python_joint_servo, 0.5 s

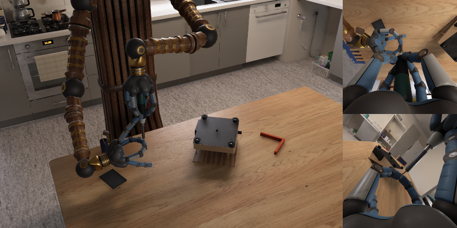R joints 44 35 -58 41 128 -99 -25, 663 -194 941, 2 99 15, 100 -2 0, 0, tips 0 -7 162, 135 0 166, 1 9 162, -135 0 166. L joints 2 70 -77 85 64 -96 31, 650 -199 1089, 8 -5 -100, -67 73 -9, 22, tips 0 21 177, 13 -8 176, -13 -21 177, -26 12 176. Torso joints 488. Base. Camera 1850 -609 1832, -78 36 -51, 44 90 -4
right.servo_j([0.776, 0.608, -1.014, 0.710, 2.226, -1.723, -0.429])
right.gripper.move(0.000)
right.move_thumb(0.000, -0.007, 0.162)
right.move_index(0.135, 0.000, 0.166)
right.move_middle(0.001, 0.009, 0.162)
right.move_ring(-0.135, 0.000, 0.166)
left.servo_j([0.029, 1.215, -1.350, 1.475, 1.119, -1.673, 0.538])
left.gripper.move(0.022)
left.move_thumb(0.000, 0.021, 0.177)
left.move_index(0.013, -0.008, 0.176)
left.move_middle(-0.013, -0.021, 0.177)
left.move_ring(-0.026, 0.012, 0.176)
torso.move(0.488)
base.move(0.000, 0.000, 0.000)

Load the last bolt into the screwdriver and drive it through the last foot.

right.servo_j([0.774, 0.609, -1.014, 0.708, 2.226, -1.722, -0.431])
right.move_index(0.136, 0.000, 0.166)
right.move_middle(0.001, 0.007, 0.160)
right.move_ring(-0.137, 0.000, 0.166)
left.servo_j([0.045, 1.217, -1.359, 1.525, 1.090, -1.686, 0.660])
left.gripper.move(0.007)
left.move_thumb(0.004, 0.000, 0.164)
left.move_index(-0.016, -0.002, 0.154)
left.move_middle(-0.004, 0.016, 0.151)
left.move_ring(0.003, 0.000, 0.159)
